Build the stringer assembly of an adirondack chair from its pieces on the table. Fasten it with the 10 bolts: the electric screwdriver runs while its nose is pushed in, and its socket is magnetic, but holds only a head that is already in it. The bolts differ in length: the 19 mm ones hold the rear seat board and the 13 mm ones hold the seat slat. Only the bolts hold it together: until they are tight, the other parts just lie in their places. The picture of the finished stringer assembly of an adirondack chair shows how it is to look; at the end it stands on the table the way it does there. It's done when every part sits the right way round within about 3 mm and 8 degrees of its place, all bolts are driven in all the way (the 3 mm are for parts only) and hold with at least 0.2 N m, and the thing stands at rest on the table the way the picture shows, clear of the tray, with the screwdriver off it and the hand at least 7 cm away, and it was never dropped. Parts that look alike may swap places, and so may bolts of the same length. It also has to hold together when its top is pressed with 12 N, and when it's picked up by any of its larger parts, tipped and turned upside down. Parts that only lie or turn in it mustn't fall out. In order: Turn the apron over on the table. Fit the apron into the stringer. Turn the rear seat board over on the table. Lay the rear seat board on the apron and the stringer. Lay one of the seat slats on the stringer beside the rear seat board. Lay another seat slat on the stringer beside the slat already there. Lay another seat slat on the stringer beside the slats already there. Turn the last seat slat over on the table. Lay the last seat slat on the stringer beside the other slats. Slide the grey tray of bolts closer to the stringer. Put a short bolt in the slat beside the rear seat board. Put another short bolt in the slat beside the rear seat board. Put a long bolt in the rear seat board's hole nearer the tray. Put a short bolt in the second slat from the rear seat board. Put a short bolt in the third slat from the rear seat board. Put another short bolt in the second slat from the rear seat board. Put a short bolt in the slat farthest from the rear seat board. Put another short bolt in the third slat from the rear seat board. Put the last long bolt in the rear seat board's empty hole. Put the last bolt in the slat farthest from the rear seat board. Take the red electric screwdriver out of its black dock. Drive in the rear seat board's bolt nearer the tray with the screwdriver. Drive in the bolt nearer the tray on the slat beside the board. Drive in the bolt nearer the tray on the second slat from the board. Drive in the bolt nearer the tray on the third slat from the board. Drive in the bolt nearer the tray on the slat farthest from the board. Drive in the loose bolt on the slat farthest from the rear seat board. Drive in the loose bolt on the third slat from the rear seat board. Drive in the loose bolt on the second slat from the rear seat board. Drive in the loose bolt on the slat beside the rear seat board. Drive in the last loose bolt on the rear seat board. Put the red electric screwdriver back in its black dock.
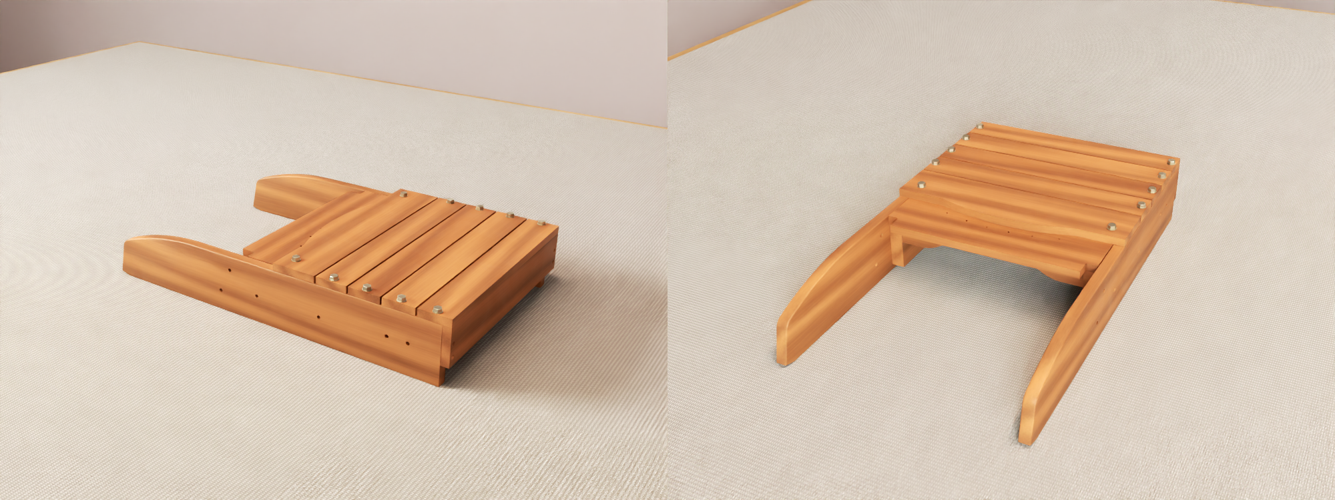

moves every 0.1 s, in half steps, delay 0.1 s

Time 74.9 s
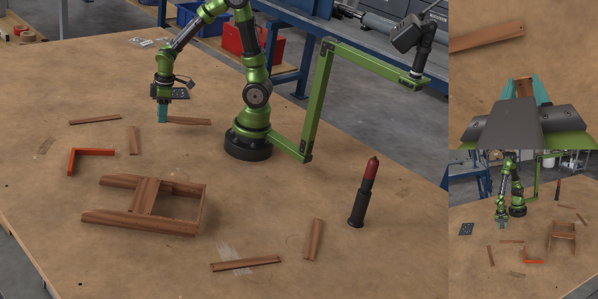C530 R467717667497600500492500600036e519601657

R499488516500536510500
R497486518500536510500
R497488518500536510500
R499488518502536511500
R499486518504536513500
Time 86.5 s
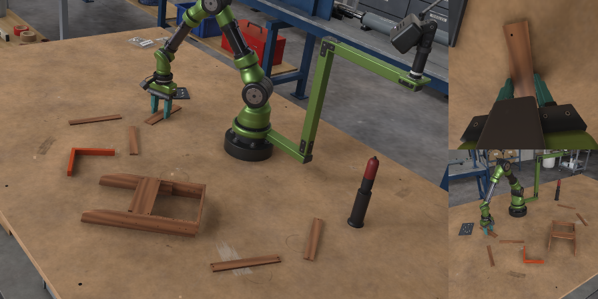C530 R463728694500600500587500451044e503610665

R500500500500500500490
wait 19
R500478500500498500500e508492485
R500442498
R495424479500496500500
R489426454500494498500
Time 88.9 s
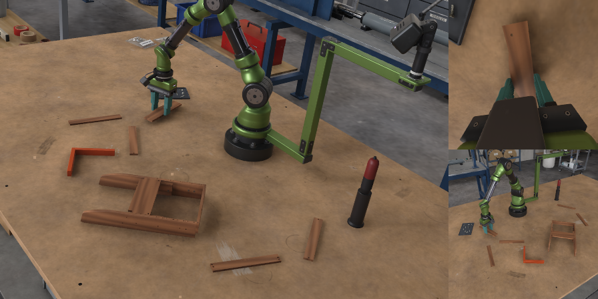C530 R463720693499600501588501452044e509606661

R483444430500492498500
R480468412498490500500
R479488401498490500500
R478498397500492500500
R478500397500492500500
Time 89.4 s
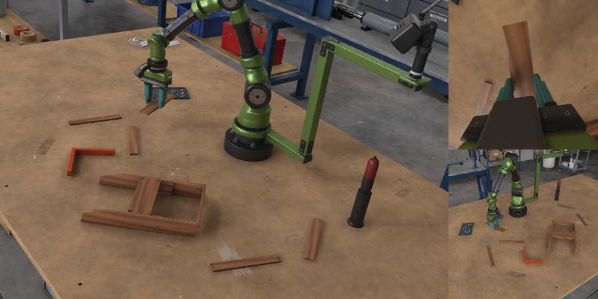C530 R458710672500600500591500459044e515603652

R482498398500492500500
R486498397498492500500
R490502395498492500500
R495502394500490500500
R497498392500490500500
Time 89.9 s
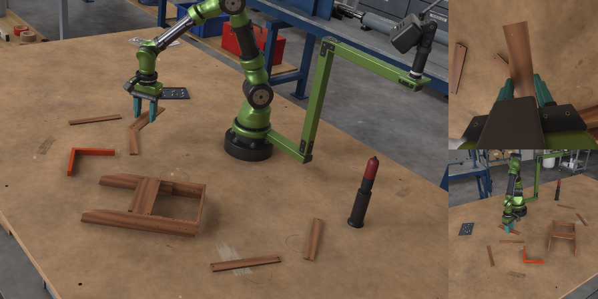C530 R454710643500600500594500466044e514603644

R501498391498492500500
R506502389498492500500
R512502388500492500500
R514498389500492502500
R518498387498492502500
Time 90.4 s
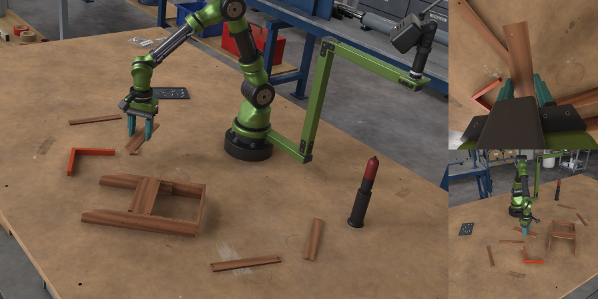C530 R455710613500600501597500474044e513605634

R520498388498492500500
R524498390500490500500
R527496393500490500500
R529498393498492500500
R533500394498492500500
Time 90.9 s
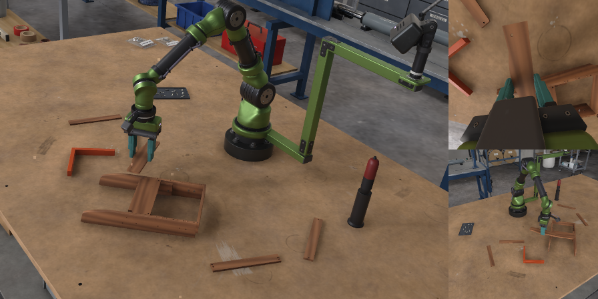C530 R462709580500600500598500483044e512610622

R533500396500492500500
R529498397500492500500
R528498399498492500500e493530454
R530498401498492500500
R527506417500492500500
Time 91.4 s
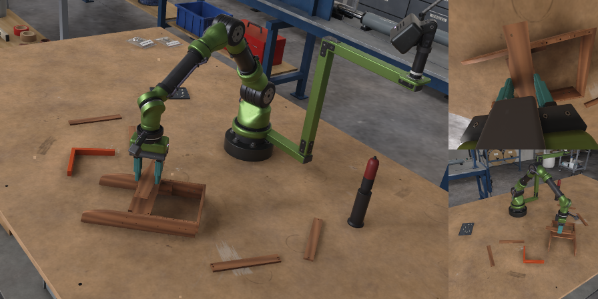C530 R470709555500600500599500489044e511618609

R522520437500494500500
R512522463
R505510485498498500500
hold
hold
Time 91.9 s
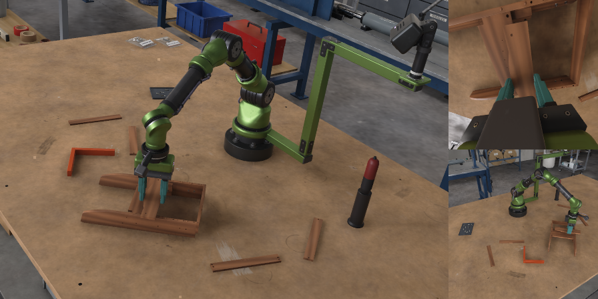C530 R474712543501600500600499493044e511623603

hold
hold
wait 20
R499502504
R501506518
R505512533502498500500
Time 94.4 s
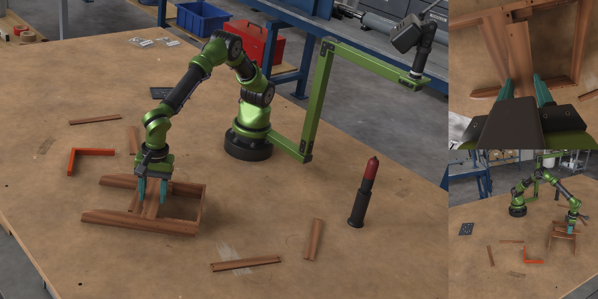C530 R474713544501600500600499493044e511622604

R505514533
R502512525502498500500
R500510512
hold
R500504500
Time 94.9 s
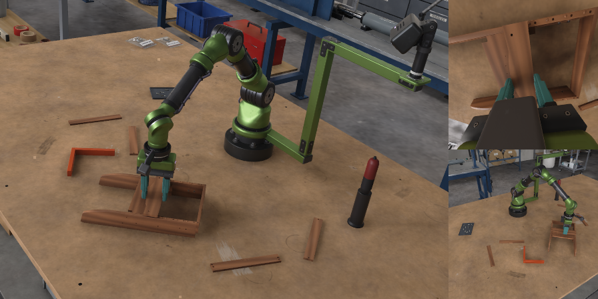C530 R475716550500600501600500495044e512620606

R500504502
hold
R500504500
hold
R502502500
